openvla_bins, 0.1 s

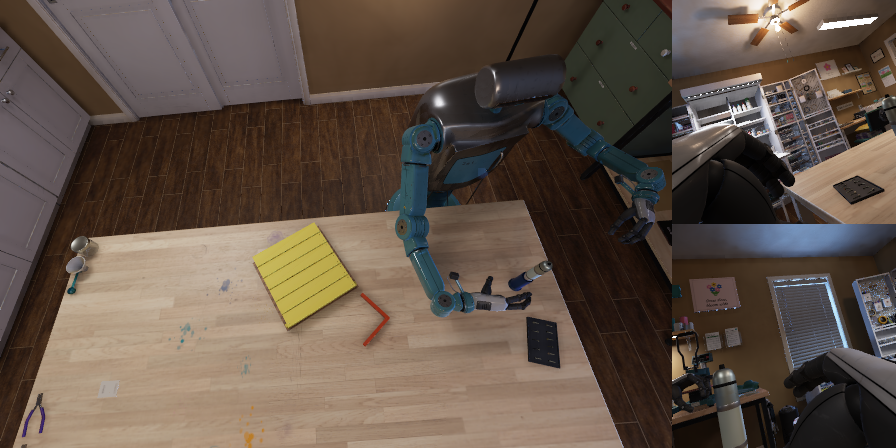R 548 202 984, 78 -36 51, 62 32 -72, 96, tips 15 -12 123, 21 106 124, 4 106 125. L 939 37 1029, -49 76 43, 11 -44 89, 36, tips 15 -21 124, 21 -73 126, 4 -72 125. Base. Camera 1157, -6 -45 -89

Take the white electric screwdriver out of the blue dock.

129 129 127 142 127 129 254 128 128 128 128 128 128 128 128 128 128 128 128 128 128 128 97 128 128 128 128 128 128 128 128 128 128 128 128
